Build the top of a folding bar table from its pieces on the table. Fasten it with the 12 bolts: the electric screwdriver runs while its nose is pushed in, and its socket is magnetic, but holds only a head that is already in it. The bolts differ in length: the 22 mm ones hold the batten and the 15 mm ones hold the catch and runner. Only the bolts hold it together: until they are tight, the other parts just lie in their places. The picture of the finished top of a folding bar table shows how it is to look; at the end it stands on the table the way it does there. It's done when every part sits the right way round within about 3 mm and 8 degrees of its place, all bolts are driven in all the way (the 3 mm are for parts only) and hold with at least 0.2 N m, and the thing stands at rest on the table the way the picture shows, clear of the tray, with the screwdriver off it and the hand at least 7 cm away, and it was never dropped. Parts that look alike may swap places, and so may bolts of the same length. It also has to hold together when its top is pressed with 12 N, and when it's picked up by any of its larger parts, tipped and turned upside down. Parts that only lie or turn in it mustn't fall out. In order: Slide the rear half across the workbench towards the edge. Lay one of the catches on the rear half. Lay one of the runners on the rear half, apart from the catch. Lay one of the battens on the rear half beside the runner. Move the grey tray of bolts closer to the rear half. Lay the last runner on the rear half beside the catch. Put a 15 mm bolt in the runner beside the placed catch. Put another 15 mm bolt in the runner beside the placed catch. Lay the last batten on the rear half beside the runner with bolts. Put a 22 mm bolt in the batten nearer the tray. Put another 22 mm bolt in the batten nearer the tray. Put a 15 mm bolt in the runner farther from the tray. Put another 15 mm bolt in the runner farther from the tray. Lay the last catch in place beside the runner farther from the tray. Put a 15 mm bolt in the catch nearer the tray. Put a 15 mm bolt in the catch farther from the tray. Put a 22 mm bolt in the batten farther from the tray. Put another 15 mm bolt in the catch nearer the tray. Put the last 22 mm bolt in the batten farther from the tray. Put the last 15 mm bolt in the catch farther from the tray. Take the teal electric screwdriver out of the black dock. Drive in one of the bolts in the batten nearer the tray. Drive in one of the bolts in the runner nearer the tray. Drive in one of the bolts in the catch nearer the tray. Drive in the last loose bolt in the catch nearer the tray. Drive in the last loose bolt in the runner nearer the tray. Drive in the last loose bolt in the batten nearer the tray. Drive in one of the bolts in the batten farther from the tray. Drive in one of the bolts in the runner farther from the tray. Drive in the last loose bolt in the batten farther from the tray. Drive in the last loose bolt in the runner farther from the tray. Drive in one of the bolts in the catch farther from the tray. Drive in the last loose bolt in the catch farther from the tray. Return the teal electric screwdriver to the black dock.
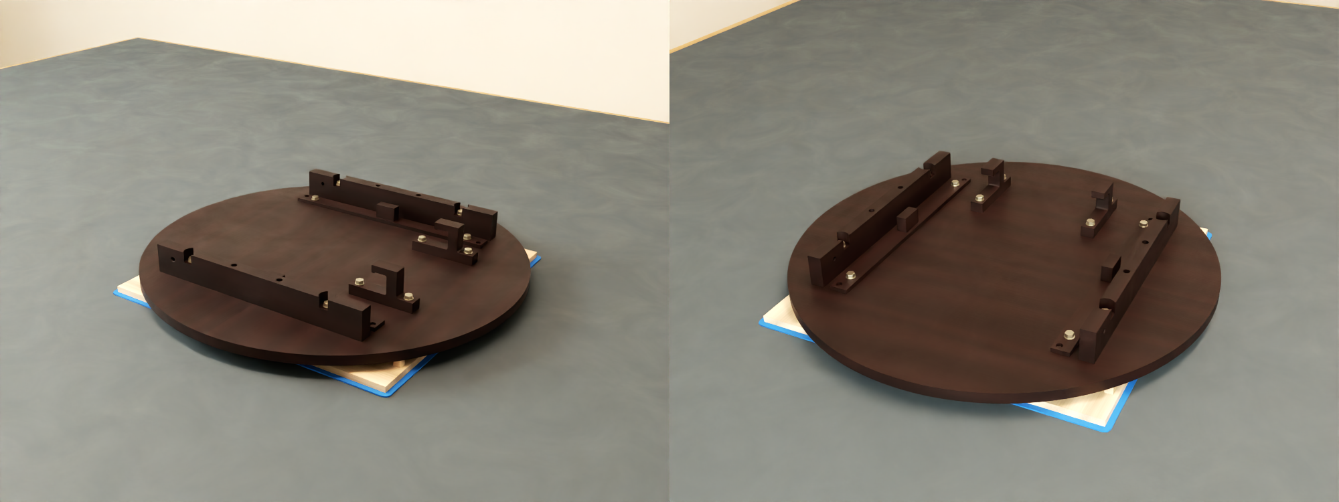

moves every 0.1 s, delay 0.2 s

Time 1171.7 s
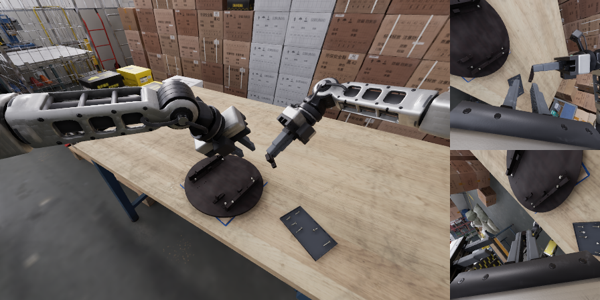C540 R531584346433568469568572511008e601535301 L515572336561572533577436497024e416529288 E487540

R491498497496504503500
hold
hold
hold
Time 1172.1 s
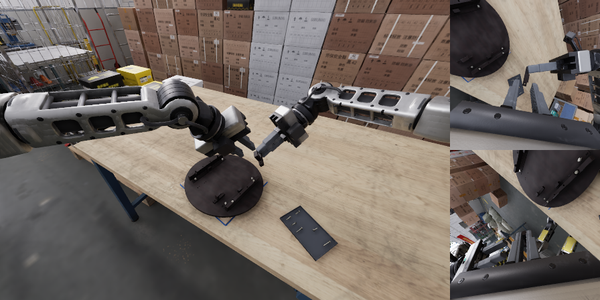C540 R525582344427560468564577498008e601536301 L515572336561572533577436497024e416529288 E487540

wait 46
L501501501
L504504501
L508508502
L511512505
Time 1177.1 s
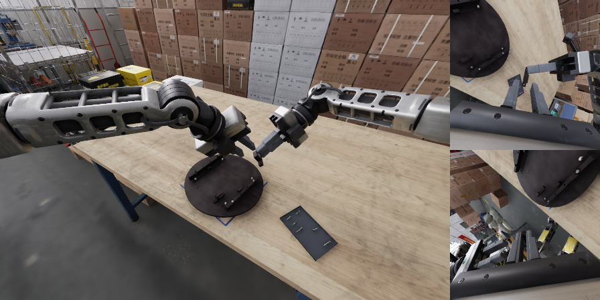C540 R525582344427560468564577499008e601536301 L516573336561572533577436497024e416529289 E487540

L511514506
L510512505
L509509504
L508507503
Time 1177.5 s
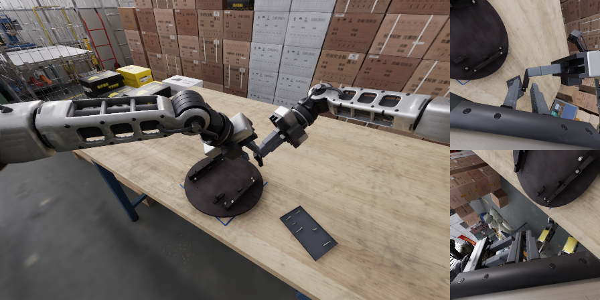C540 R525582344427560468564577499008e601536301 L520578338561572533577436497024e421532291 E487540

L506506503
L504505502
hold
L500501501
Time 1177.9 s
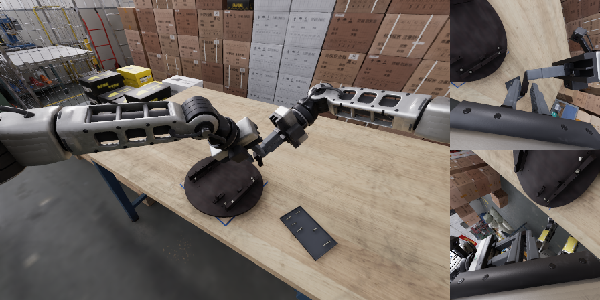C540 R525582344427560468564577499008e601536301 L523581339561572533577436497024e424534292 E487540

L500500500500500500491
hold
L500500500500500500492
L500500500
